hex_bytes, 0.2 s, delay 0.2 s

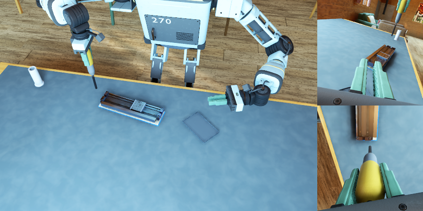R -302 739 880, 0 100 0, -12 0 -99, 34. L 214 862 753, -99 9 -6, -6 -1 100, 12. Base. Camera 1013, -1 76 65, 100 1 0

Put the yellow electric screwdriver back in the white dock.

5B077D7C7800800800FF1800800800800800800E4B800800800
